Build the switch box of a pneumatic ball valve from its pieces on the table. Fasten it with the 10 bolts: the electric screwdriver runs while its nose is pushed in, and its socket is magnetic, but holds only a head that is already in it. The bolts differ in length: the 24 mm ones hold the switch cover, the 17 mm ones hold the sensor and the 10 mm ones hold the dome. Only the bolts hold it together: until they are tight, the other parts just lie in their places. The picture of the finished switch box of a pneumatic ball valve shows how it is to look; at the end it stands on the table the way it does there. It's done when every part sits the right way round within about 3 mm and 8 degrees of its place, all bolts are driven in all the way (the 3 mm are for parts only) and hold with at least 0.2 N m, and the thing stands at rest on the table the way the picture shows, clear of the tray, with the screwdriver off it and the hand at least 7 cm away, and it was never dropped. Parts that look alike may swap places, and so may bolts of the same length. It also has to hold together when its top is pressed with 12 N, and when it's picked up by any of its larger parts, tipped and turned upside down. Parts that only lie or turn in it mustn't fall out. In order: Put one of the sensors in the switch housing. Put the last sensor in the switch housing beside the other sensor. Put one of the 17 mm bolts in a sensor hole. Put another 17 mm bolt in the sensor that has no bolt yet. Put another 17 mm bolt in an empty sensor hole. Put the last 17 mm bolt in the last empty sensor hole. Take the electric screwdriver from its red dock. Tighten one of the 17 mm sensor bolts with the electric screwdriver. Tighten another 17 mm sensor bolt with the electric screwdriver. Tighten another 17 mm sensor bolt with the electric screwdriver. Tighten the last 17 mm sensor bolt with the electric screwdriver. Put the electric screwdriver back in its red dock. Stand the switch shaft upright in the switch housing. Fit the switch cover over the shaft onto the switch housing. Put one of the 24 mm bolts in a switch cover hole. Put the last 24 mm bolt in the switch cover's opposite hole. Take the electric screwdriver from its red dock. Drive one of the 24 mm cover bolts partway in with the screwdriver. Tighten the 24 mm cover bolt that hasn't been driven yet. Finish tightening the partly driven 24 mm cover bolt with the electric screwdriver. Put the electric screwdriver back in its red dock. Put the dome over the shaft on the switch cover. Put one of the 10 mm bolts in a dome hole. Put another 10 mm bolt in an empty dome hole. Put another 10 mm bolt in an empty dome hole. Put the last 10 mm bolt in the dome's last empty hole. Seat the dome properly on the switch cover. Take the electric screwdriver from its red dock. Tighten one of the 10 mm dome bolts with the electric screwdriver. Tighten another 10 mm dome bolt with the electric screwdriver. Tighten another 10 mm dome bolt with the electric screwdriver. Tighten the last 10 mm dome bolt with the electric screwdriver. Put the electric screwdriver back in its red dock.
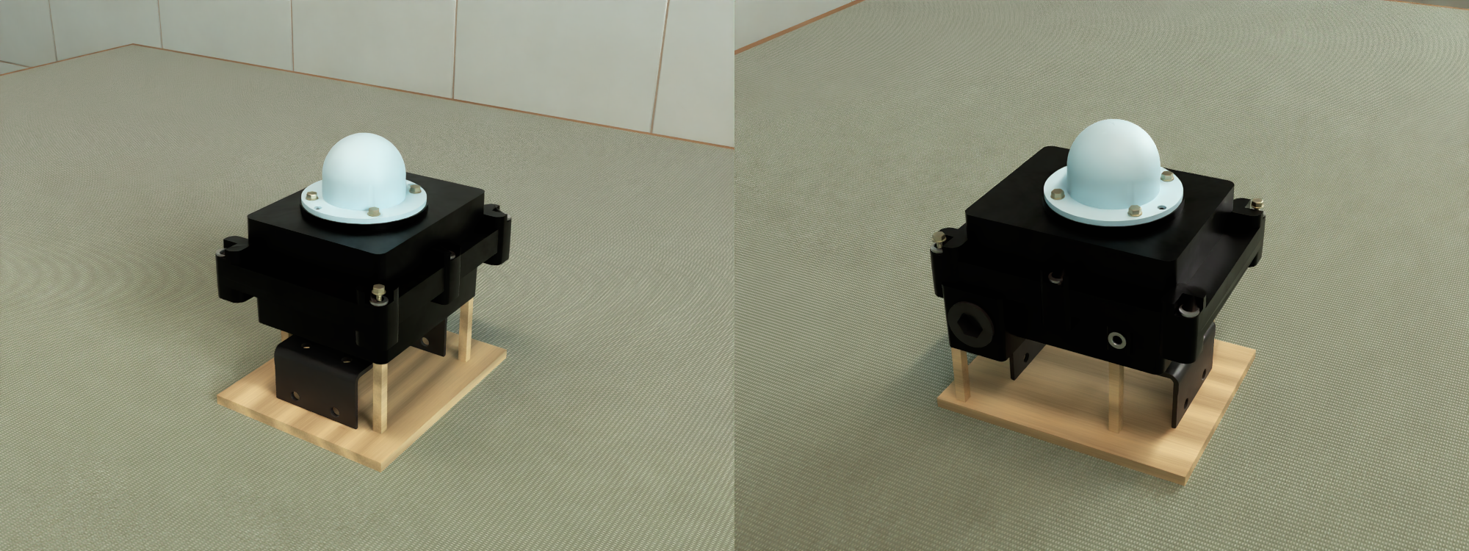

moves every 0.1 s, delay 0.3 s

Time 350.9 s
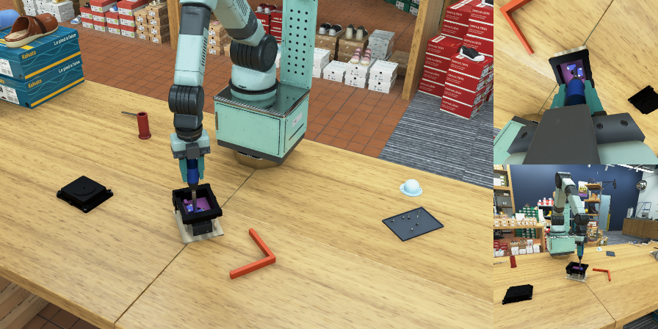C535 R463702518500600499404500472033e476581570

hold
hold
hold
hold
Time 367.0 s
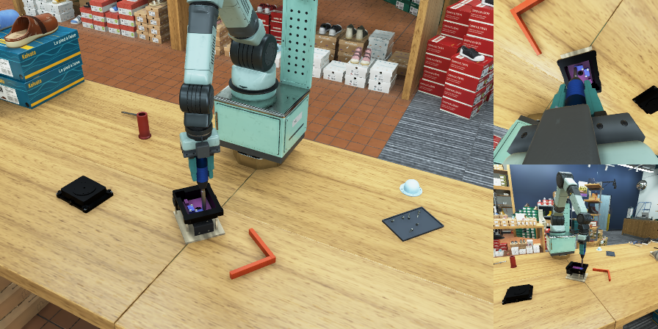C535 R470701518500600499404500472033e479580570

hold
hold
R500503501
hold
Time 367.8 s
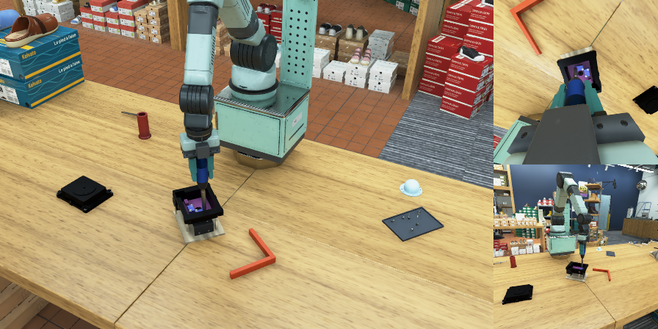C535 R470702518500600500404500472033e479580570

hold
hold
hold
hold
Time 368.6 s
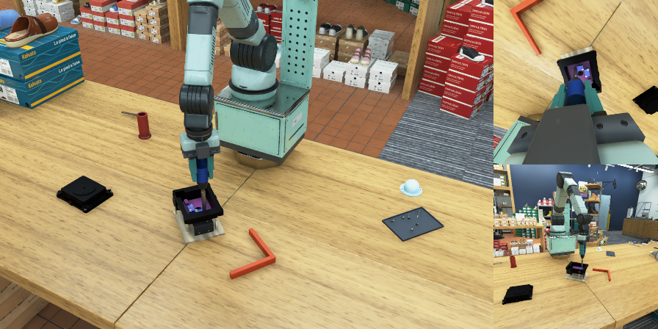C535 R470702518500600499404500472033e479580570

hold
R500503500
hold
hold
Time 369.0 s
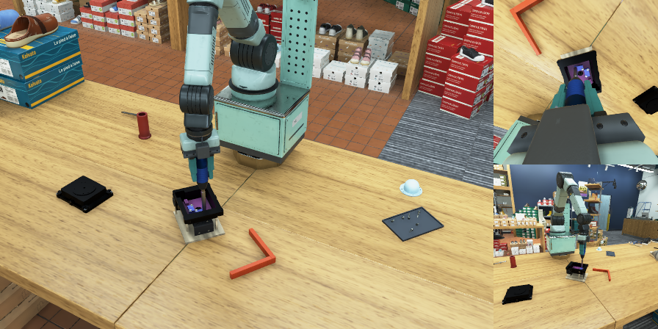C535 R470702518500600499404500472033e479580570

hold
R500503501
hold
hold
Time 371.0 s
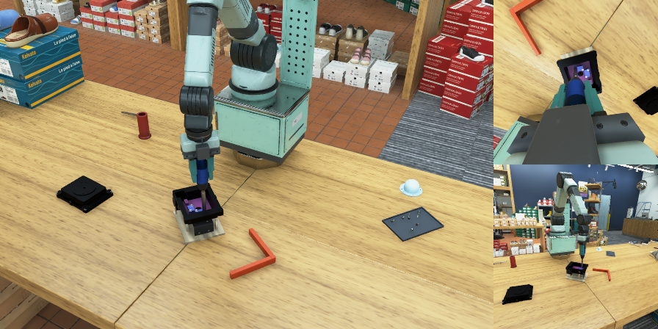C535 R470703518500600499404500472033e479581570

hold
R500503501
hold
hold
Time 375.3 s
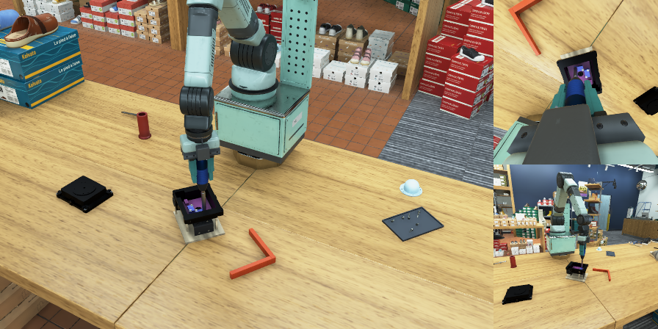C535 R470703518500600499404500472033e479581569

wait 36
R500502500
R500499500
R499495501
R497490502500501500500
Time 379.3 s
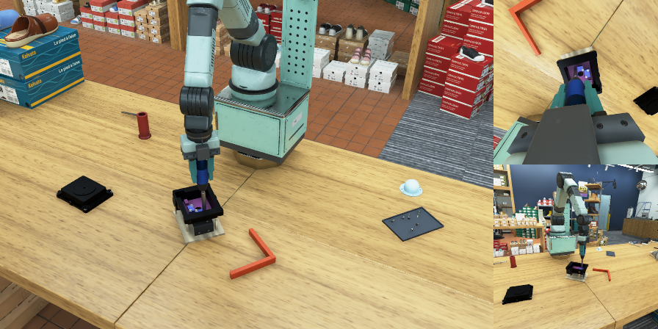C535 R470703518500600500404500472033e479581569

R490486505501503500500
R480485509501506501500
R470490515500509500500
R462494521500512500500
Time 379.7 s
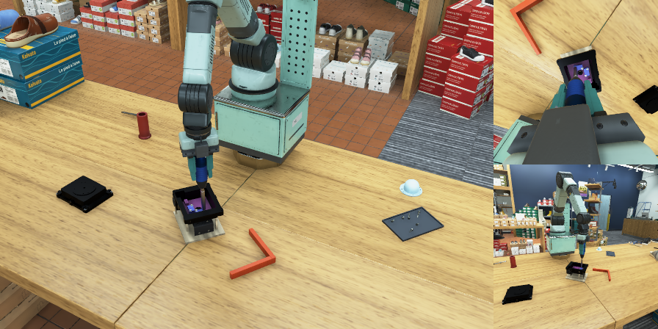C535 R468699519500600500403500474033e479579572

R456497525500515500500
R455499527500515500500
R456499529500515500500
R457498531500515500500
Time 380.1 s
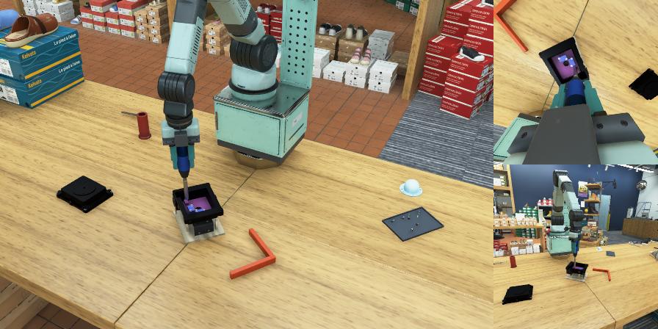C535 R452697528500600500400500491033e474577578

R460496533500515500500
R461495537500515501500
R464495540500515501500
R466496542500515500500
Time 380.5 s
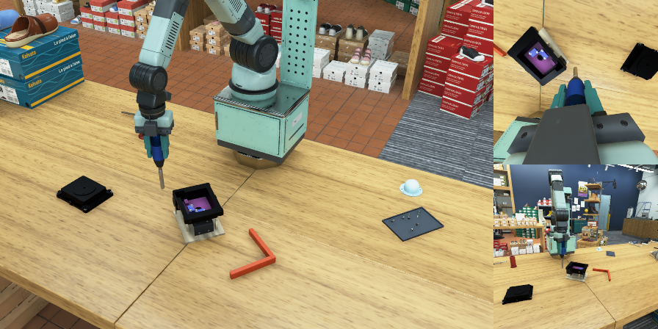C535 R436696539501600500401501511033e469577583

R468497544500516500500
R470498545500516500500
R472499548501515500500
R475498548501515500500
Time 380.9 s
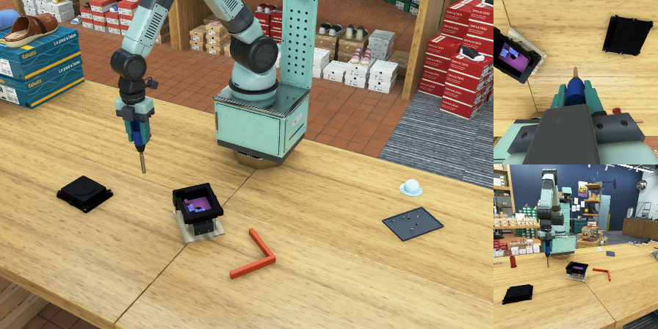C535 R419695559500600499407500536033e463576593

R478496550500515500500
R480495552500515500500
R483496552500515500500
R485497551500516501500
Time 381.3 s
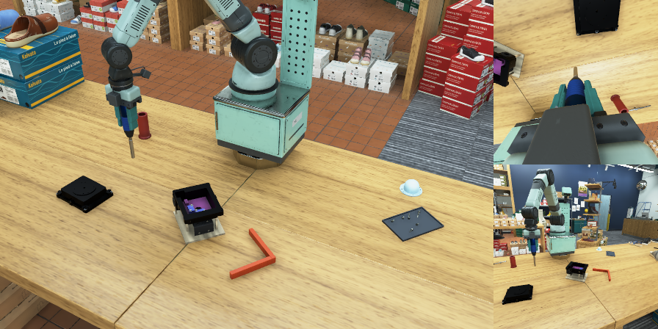C535 R408694580500600500418500557033e459576601

R487497553500516501500
R492497551501515500500
R495497554501515500500
R498497555500516500500
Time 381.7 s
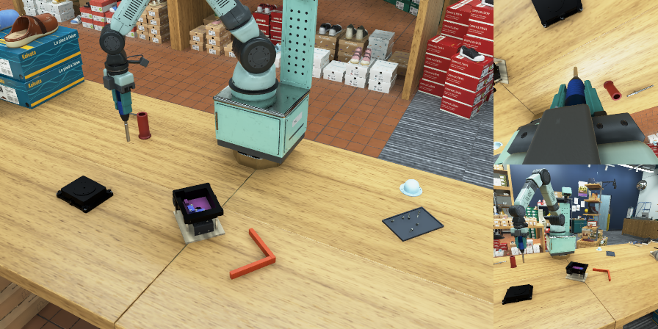C535 R402693599500600499431500572033e458575608

R501497555500516500500
R504497554500515500500
R507498551500514500500
R508499544500513500500
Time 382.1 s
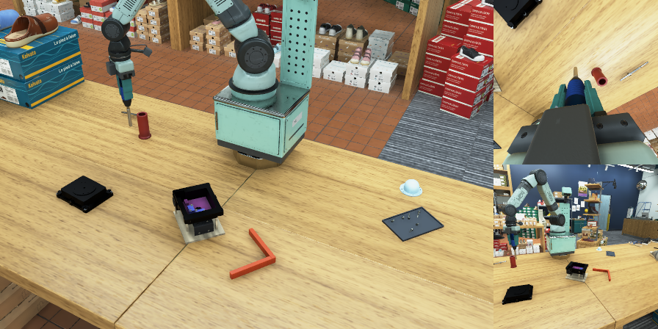C535 R400692626500600500452500588033e457575618

R506499534501510500500
R504499522501507500500
R503499512
R502499504500501500500
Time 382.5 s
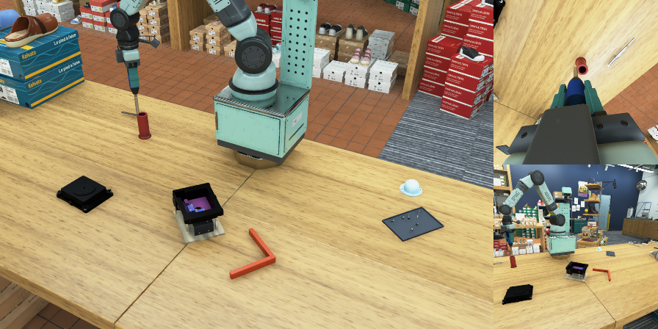C535 R403692643499600500468500595033e457575624

R500499501
hold
R500499500
hold
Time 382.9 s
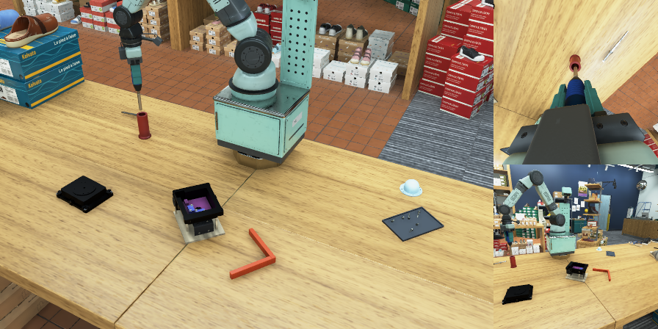C535 R404692648499600500472500596033e457575626

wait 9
R500501500
R501505499
R501512499
R501521500
R501528500
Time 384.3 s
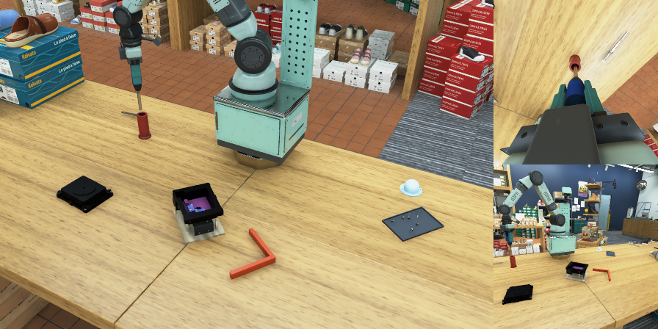C535 R404692648499600500472500596033e456575626

R501532500
R501532499
R501529500
R501523500
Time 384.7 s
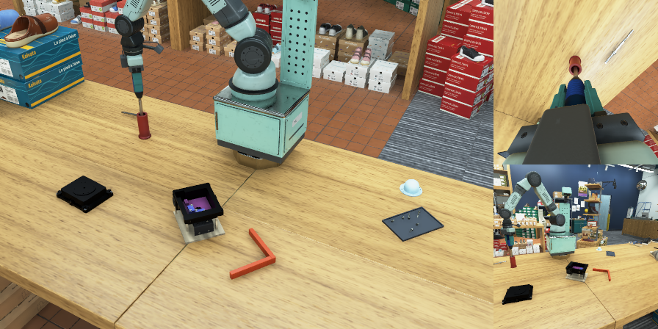C535 R404700648500600500472500596033e452578627

R500516499
R500510500
R500509500
R500507500
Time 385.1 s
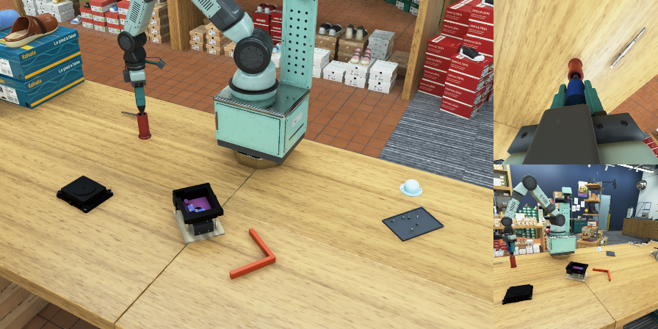C535 R404714648499600500472500596033e443586630

R500504500
R501502500
hold
hold
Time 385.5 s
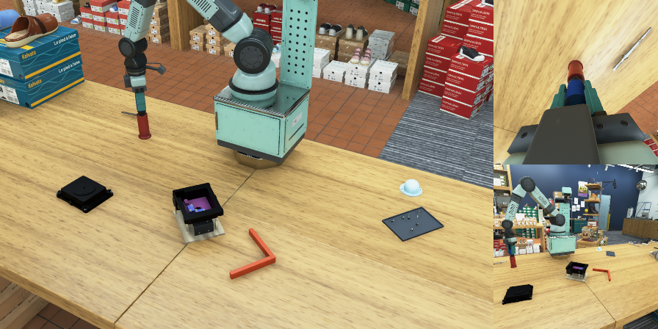C535 R404717648499600500472499596033e441588631

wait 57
R502501500499500499515
hold
hold
hold
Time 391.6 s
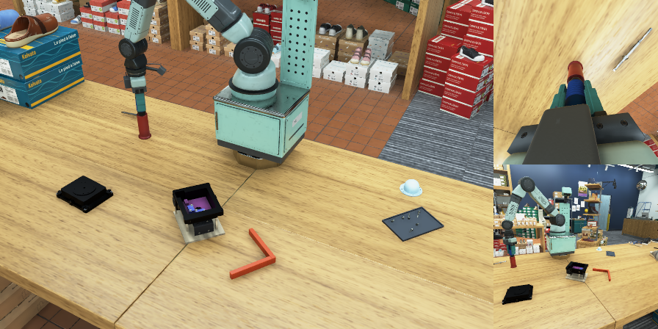C535 R404718648499600500472499596033e441588631

hold
R500498500
R500495500
R499490500
R499486499
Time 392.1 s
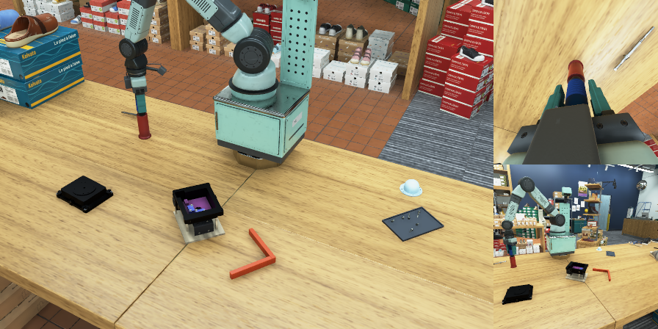C535 R405718648500600500472500596048e441588632

R499482499
R500480500
R500479500
R500479500
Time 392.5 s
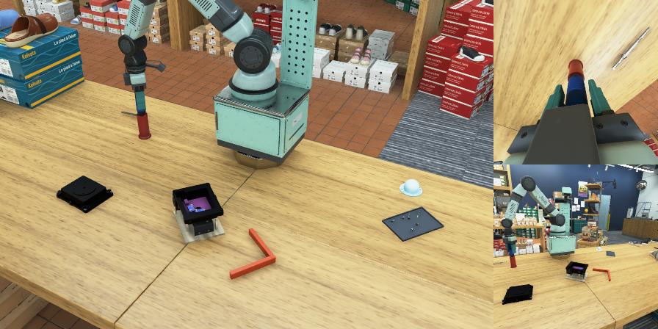C535 R404713647500600500472500596048e444585630

R500479501
R499479501
R498479504500502500500
R496481509500504499500
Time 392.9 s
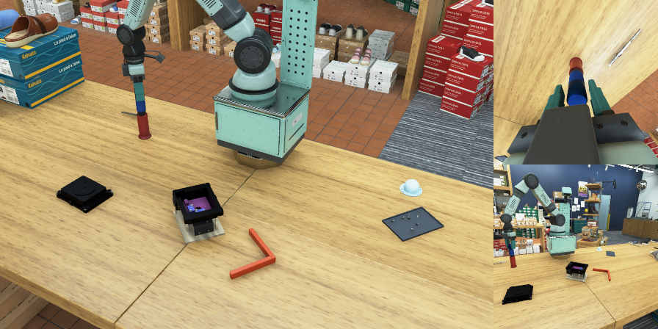C535 R404704647500600500472500596048e450580628

R490485518500507499500
R484490527500510500486
R480495538500514500500
R477500544500517500500
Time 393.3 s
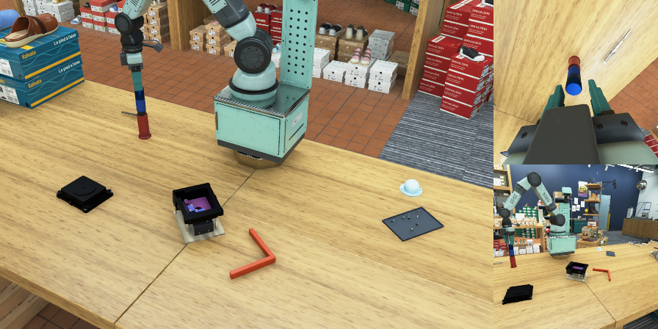C535 R403696650500600500476500597048e453577628

R478507544500517500500
R480515539500517500500
R484526530501516500500
R487536524501515501500
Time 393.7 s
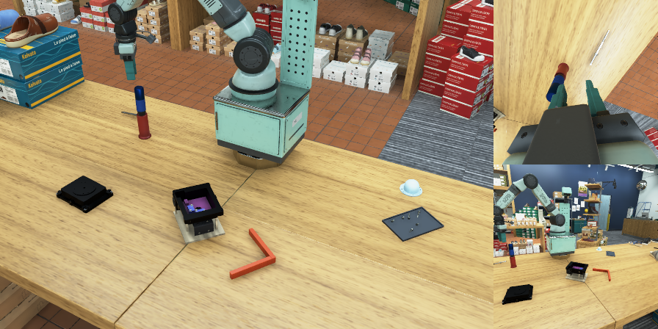C535 R394694667500600499498501600034e446584635

R489545518500515501500
R491550515500515500500
R491551513501514500500
R492550514501514501500
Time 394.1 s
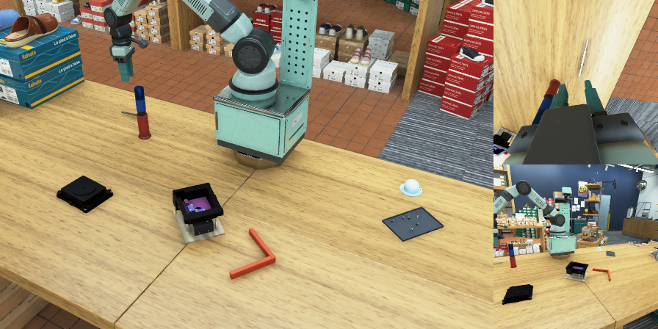C535 R387707679500600500521500598034e435597642

R492547513500513501500
R493541510500511501500
R495530506500508500500
R497520504500506500500
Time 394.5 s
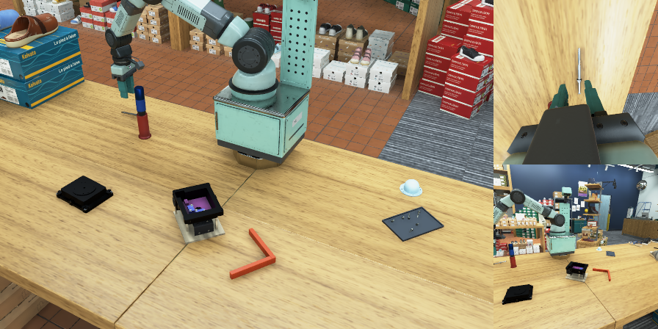C535 R384728685500600500541500591034e426615648

R498509502
hold
R500500500
hold
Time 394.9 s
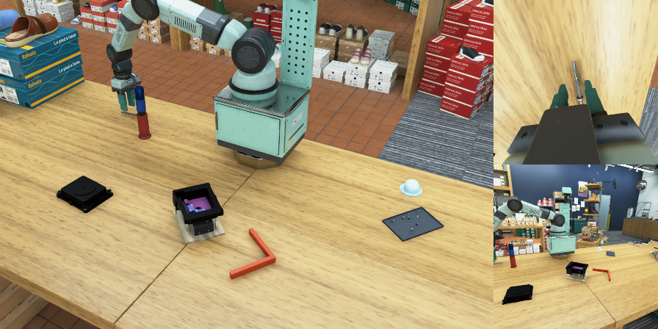C535 R382740688500600500551500586034e423623650

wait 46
R500501500500500500482
R499504501
R499507501
R500510502
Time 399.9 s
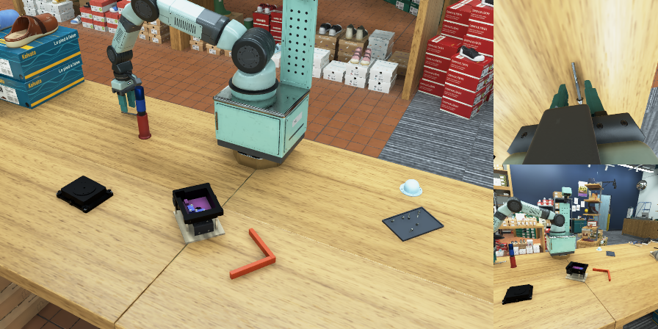C535 R382740688500600500551500586034e423623650

R499511502
R499510501
R500508500
R500506500
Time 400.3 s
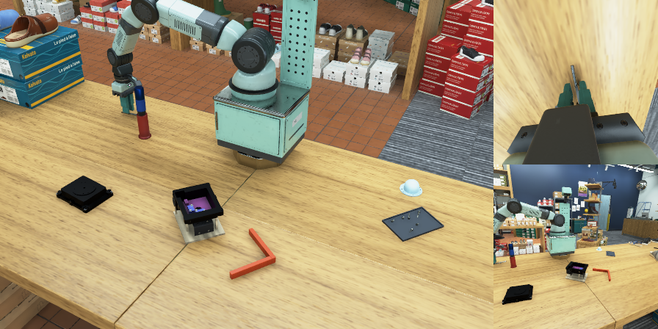C535 R381744689500600500551500586016e423626651

hold
hold
R500500500500500500484
hold
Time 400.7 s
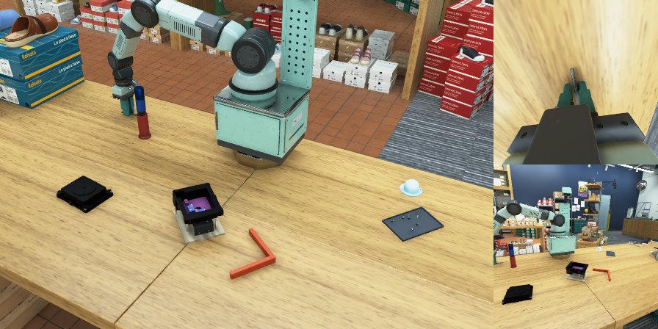C535 R381747689500600500551500586016e422628651

hold
hold
hold
hold
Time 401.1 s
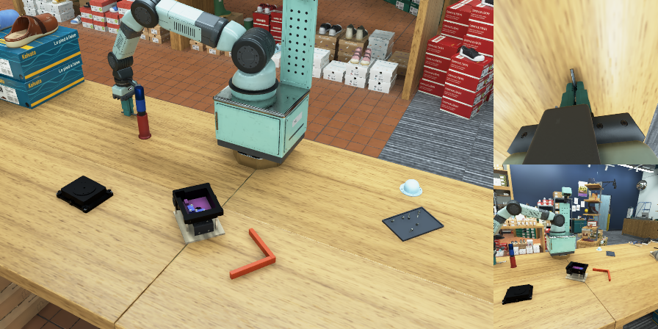C535 R381747689500600500551500586007e422628651

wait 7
R501499500
R501498500
R503495498
R508493495
R516493491
R526494486500499500500
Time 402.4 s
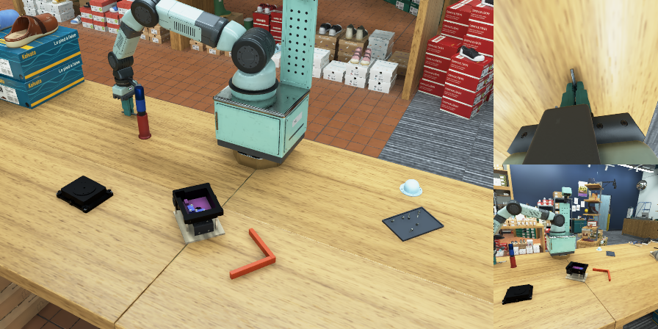C535 R382746688500600500551500586007e422628651

R533496481
R538499477500499500500
R540501476
R539502477500499499500
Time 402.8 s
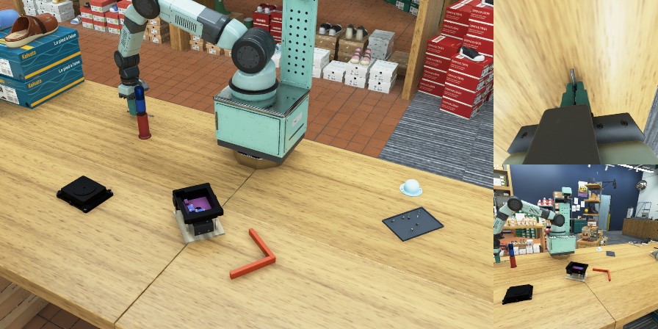C535 R392744683499600500550500586007e425618650

R535502480500498499500
R529503484
R520504489
R511505494
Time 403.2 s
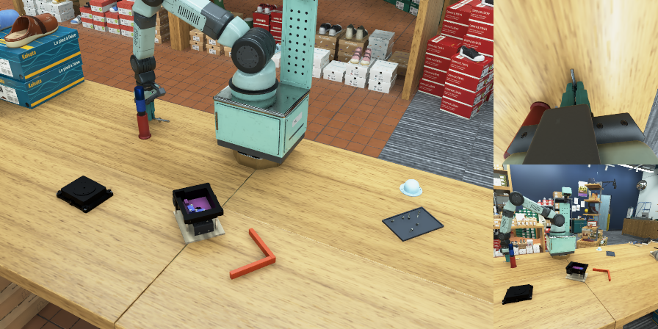C535 R408744673500600501549500587007e430610651

R505505498
R502504500
R501502500500500500527
R500501500
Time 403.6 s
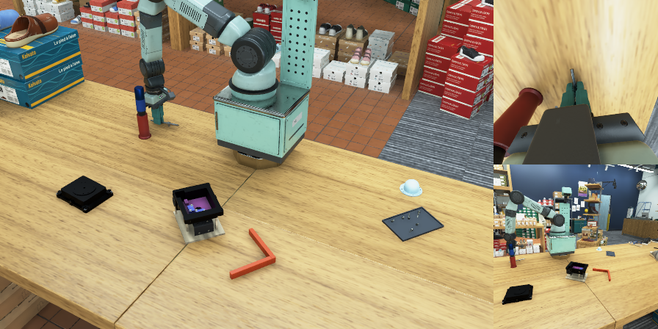C535 R414746670500600500548500587007e431610653

hold
hold
R500500500
hold
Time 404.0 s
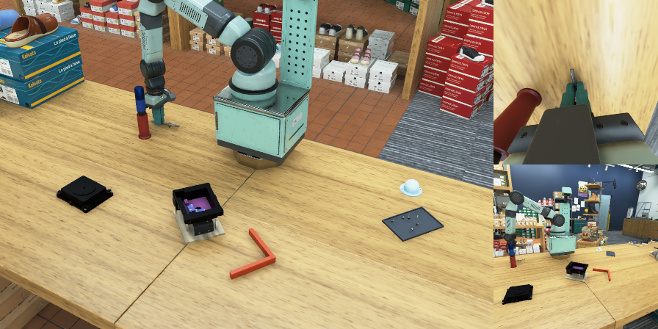C535 R415747670500600500548500587022e431610653

R502500499499500499500
R505499497498500497500
R508499495496500494500
R511498494494500490500
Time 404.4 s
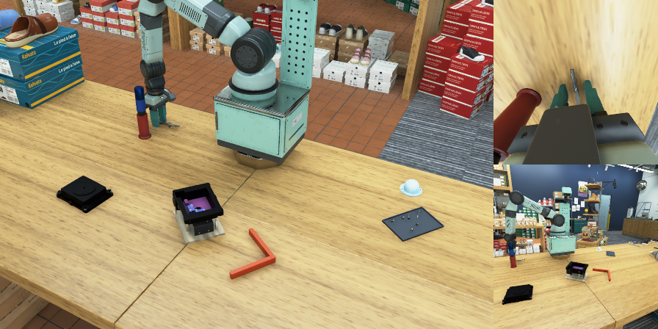C535 R415747670501600500548500587034e431610653

R511498495493500487500e487510482
R506497497492500485500
R502497498492500485500
R501497500492500485500
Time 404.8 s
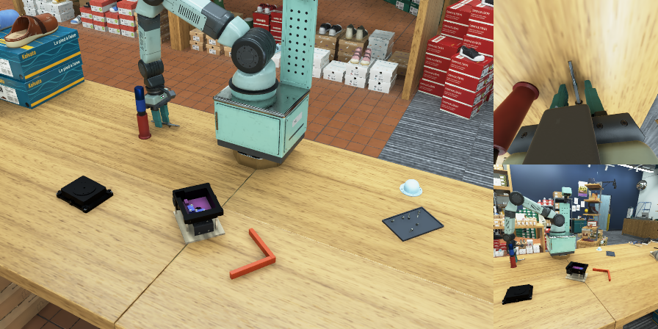C535 R419746668514599492548500588034e428612649

R500498500492500485500
R500498501492500485500
R500498501492500485500
R499498500492500485500
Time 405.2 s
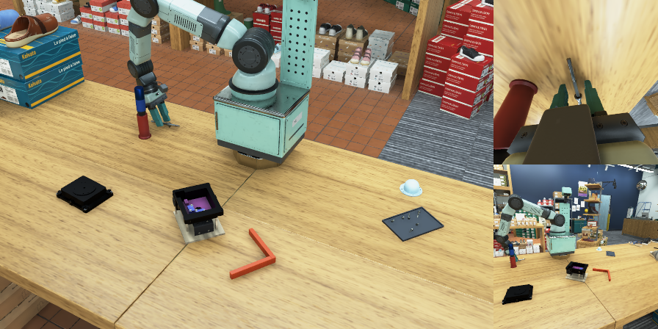C535 R419745667535591480548500587034e423621645

R499498500492500486500
R500498501492500486500
R500498501493500488500
R499499500495500492500
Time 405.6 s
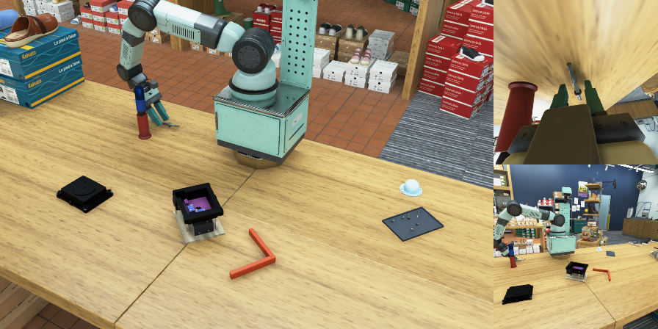C535 R419744667554579470548500588034e420633648

R500500500498500496500
R501500499499500498500
hold
hold
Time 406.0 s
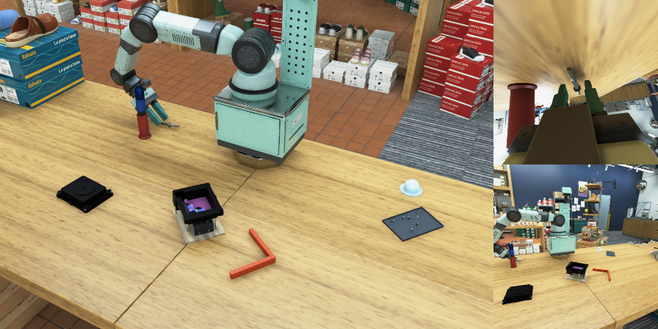C535 R419743668564569465548500588034e419641650

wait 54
R500500500500500500482
R500501500
R499503501
R499505500
R500505500
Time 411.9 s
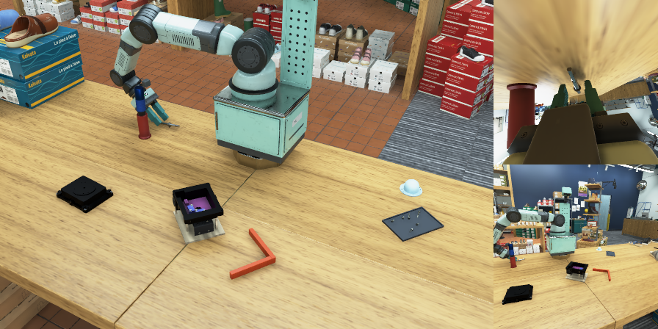C535 R419743667564568465548500588030e419642650

R500504500
R500502500
hold
hold
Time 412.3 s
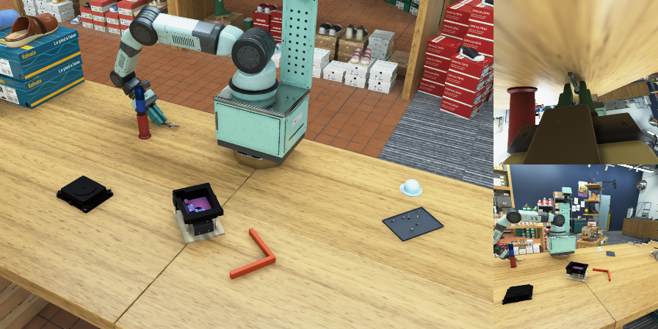C535 R419745668564568465548500588016e419643651

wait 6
R500502500500500501484
hold
hold
hold
hold
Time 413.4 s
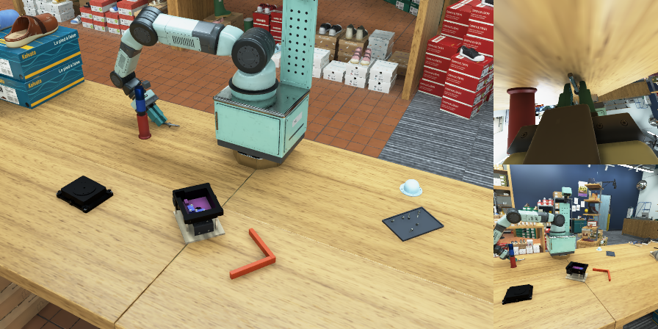C535 R419745668564568465548500588008e419643651

hold
hold
hold
hold
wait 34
